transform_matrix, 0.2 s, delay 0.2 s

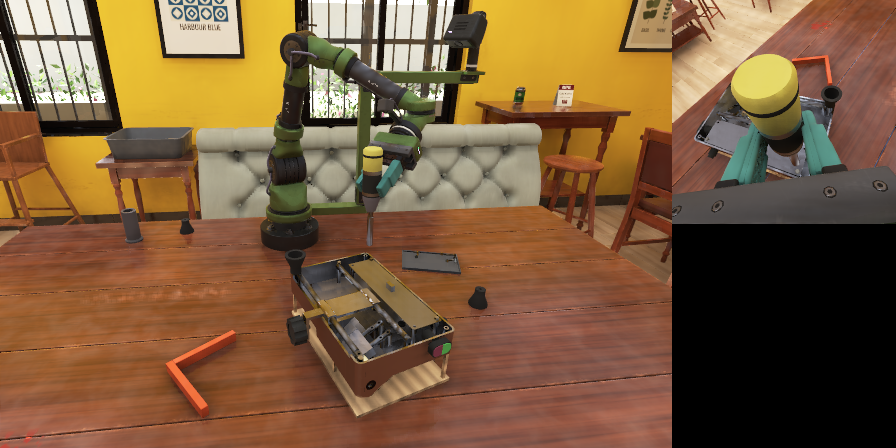R 347 162 278, 59 -58 -56, -71 -70 -1, 37. Camera 1075 -6 535, -90 12 -42, 13 99 1
matrix: 0.389 -0.709 0.588 0.347 -0.402 -0.705 -0.584 0.162 0.829 -0.010 -0.559 0.278; gripper: 0.037

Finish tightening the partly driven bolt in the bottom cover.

matrix: 0.390 -0.709 0.588 0.342 -0.402 -0.706 -0.583 0.168 0.828 -0.009 -0.560 0.250; gripper: 0.027
